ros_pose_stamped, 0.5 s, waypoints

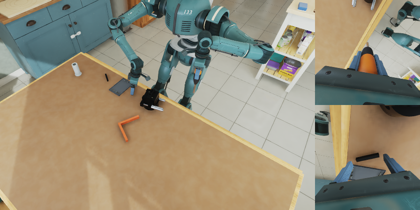R 460 -95 36, 10 -16 -98, 86 51 0, 90. L 351 290 292, 0 0 -100, -94 -34 0, 35. Base. Camera 1122 616 1019, -50 -39 -77, -61 79 0
right_pose: {position: {x: 0.4601, y: -0.0952, z: 0.0365}, orientation: {x: 0.495, y: 0.864, z: -0.046, w: 0.082}}
right_gripper: {position: 0.0900}
left_pose: {position: {x: 0.3509, y: 0.2901, z: 0.2916}, orientation: {x: 0.819, y: -0.574, z: 0.000, w: 0.001}}
left_gripper: {position: 0.0354}
base: {forward: 0.0000, left: 0.0000, turn_left: 0.000}

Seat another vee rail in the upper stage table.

right_pose: {position: {x: 0.4599, y: -0.0948, z: 0.0390}, orientation: {x: 0.493, y: 0.860, z: -0.066, w: 0.113}}
left_pose: {position: {x: 0.3507, y: 0.2897, z: 0.2929}, orientation: {x: 0.819, y: -0.574, z: 0.001, w: 0.001}}
left_gripper: {position: 0.0257}
base: {forward: 0.0000, left: -0.0001, turn_left: 0.000}
